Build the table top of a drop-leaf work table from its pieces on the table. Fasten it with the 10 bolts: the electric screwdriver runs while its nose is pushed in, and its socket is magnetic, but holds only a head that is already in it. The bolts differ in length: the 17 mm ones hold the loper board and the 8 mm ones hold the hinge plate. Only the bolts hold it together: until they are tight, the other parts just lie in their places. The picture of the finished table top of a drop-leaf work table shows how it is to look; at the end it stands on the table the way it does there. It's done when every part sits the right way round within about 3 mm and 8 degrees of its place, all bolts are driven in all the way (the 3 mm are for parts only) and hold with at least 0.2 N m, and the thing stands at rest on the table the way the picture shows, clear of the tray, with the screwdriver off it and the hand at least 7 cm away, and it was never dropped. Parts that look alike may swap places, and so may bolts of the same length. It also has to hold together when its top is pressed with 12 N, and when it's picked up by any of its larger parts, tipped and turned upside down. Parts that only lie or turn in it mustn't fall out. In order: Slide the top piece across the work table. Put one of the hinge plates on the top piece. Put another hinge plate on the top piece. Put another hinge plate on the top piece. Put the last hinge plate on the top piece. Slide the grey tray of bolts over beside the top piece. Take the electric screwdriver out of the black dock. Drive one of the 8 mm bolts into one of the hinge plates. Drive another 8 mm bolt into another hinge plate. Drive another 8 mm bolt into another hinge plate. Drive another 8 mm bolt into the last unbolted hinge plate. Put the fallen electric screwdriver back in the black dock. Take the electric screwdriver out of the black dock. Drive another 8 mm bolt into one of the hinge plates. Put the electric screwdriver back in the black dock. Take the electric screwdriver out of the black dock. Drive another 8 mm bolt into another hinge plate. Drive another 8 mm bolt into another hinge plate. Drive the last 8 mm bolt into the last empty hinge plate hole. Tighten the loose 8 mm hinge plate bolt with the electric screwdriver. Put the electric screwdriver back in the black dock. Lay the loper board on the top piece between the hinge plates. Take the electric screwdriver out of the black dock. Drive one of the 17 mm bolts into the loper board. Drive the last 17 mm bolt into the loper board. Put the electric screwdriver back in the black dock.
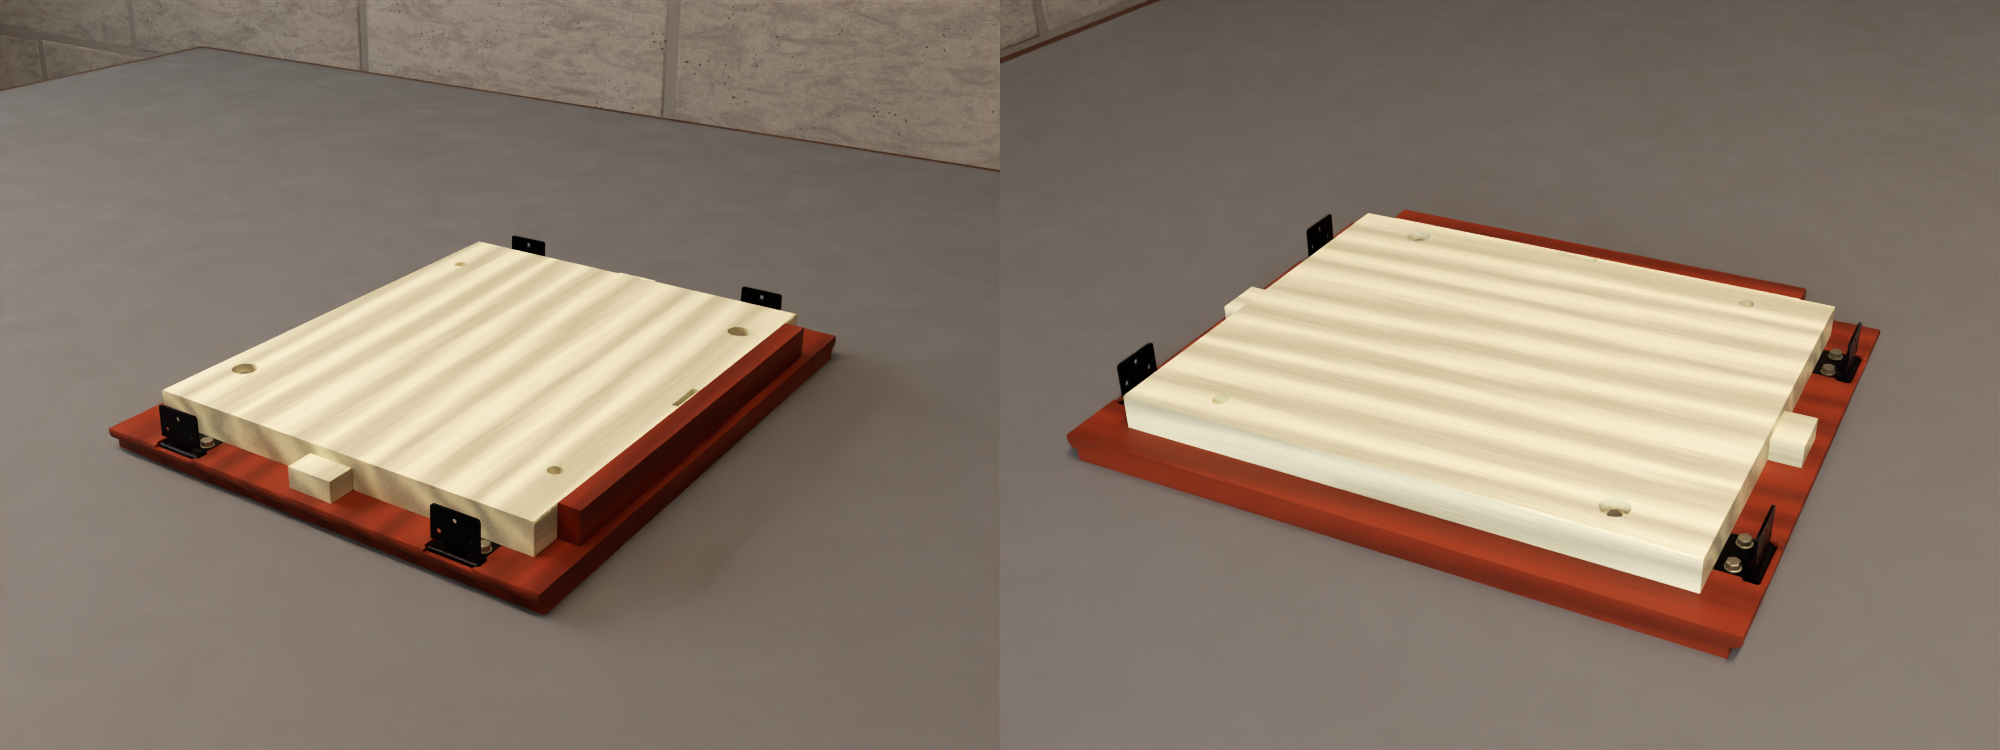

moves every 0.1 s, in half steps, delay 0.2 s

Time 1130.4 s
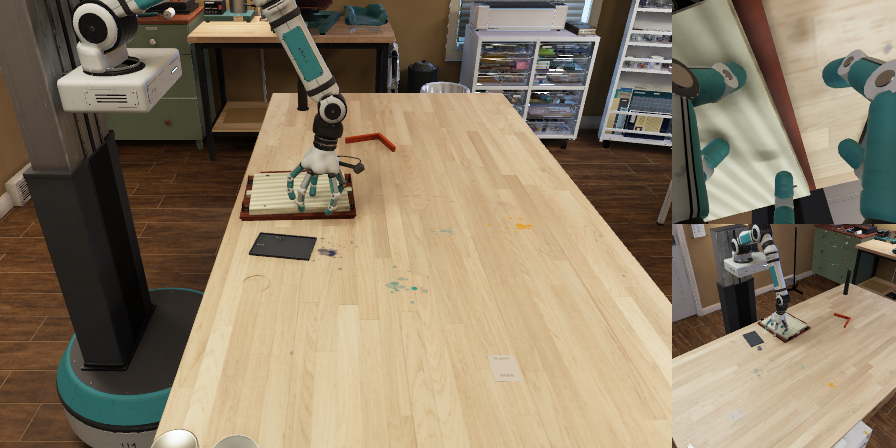C531 R485676566481598491410479463099t500443646i555482646m534546646r466547647l445482647e442530579

R490504498
hold
R496506495t500499501
R499506493t500500501
R503506495
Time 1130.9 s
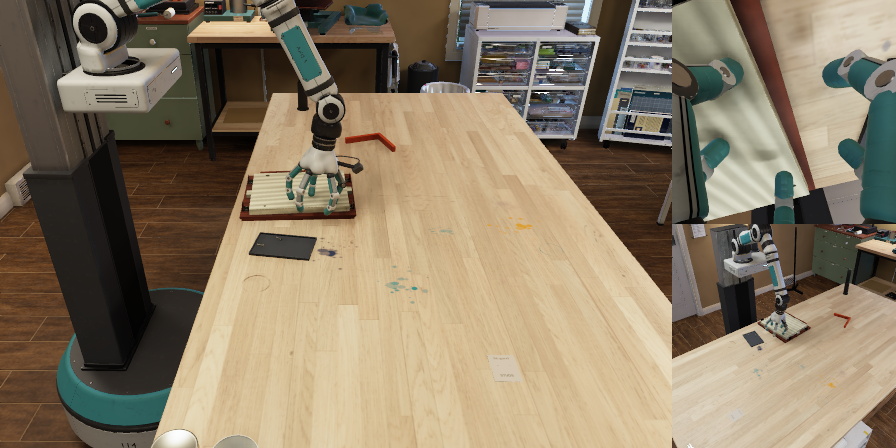C531 R484676566481598491410479463101t500440646i555482646m534546646r466547647l445482647e442529578

R505506496
R503506500
R503506503
R497504505
R492504507t500494501
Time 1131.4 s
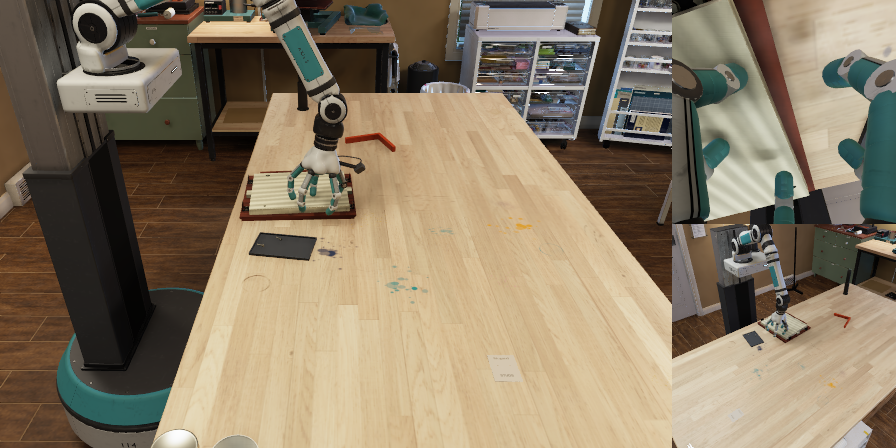C531 R485676566481598491410479462098t500445647i555482646m534546646r466547647l445482647e442530579

R490504504t500493501
R487504501
R487504498t500493500
R489506496
R495506497
